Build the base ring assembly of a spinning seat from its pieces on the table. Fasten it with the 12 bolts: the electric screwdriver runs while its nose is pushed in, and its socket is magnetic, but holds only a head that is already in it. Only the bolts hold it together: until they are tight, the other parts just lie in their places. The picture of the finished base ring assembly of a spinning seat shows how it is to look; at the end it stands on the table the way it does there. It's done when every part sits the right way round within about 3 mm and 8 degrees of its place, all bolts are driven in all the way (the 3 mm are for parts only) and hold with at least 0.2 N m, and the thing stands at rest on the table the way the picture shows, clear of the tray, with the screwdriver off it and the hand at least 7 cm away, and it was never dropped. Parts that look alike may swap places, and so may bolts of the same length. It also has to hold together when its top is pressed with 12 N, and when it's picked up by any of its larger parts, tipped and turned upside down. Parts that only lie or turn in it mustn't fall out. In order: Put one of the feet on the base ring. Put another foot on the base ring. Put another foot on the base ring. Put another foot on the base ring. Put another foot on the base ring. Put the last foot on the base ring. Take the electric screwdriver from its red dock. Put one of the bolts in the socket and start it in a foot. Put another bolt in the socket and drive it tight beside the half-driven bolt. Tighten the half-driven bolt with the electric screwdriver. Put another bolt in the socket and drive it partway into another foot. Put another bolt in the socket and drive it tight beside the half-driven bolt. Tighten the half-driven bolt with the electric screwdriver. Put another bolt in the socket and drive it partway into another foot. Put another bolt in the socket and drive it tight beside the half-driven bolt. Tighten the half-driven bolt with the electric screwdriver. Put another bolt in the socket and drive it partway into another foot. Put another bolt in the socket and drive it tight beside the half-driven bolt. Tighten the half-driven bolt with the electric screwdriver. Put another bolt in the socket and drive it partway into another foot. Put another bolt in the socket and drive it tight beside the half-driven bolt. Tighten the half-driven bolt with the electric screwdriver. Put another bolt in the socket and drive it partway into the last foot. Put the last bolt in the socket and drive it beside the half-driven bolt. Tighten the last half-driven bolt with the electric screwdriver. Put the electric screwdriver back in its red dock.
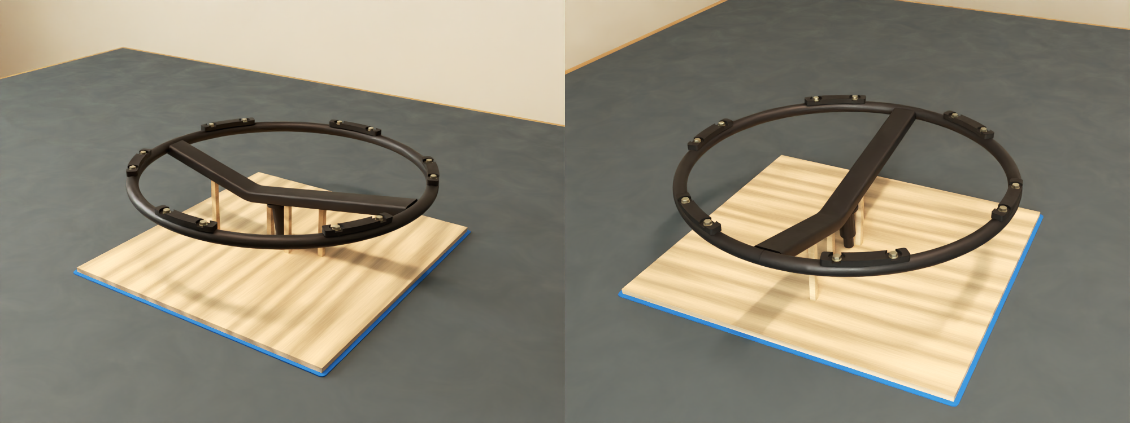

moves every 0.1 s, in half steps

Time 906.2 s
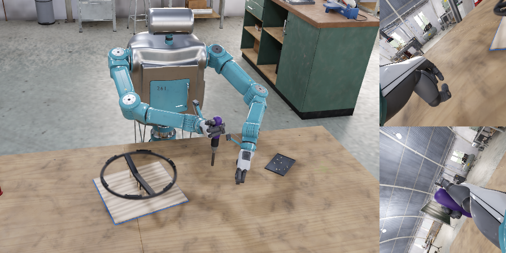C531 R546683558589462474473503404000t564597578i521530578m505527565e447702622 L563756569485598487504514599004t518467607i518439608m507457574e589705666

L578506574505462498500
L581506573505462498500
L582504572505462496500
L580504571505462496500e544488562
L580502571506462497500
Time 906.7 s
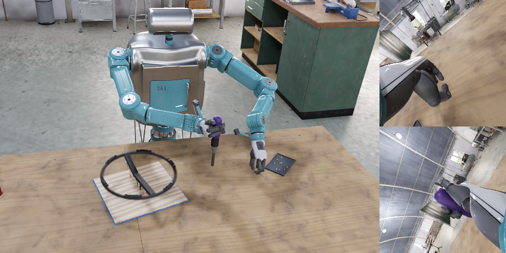C531 R546683558589462474473503404000t564597578i521530578m505527565e447702622 L585757588492599486469511595004t518467607i518439608m507457574e604705686

L582504572506462497500
L582506572505462496500
L582508572505462496500
L582508572505462496500
L580508571506462497500
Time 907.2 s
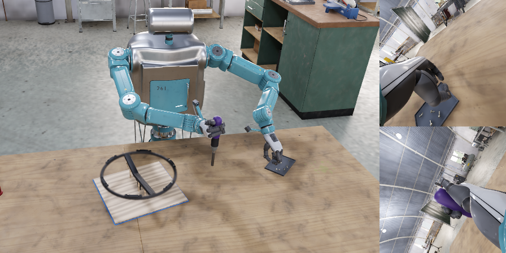C531 R546683558589462474473503404000t564597578i521530578m505527565e447702623 L607759608500599489439509578004t518467607i518439608m507457574e611702701

L580506571506462497500
L582504572505462496500
L583504570505464496500
L575502563505466496500e511474531
L564502555505470496500
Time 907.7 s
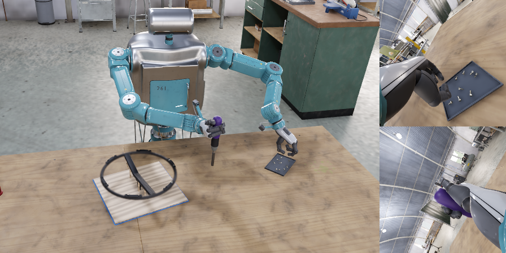C531 R546683558589462474473503404000t564597578i521530578m505527565e447702622 L628760626506600494417509554004t518467607i518439608m507457574e615696713

L546502541504478497500
L530504528503486499500
L515502515501492498500
hold
hold
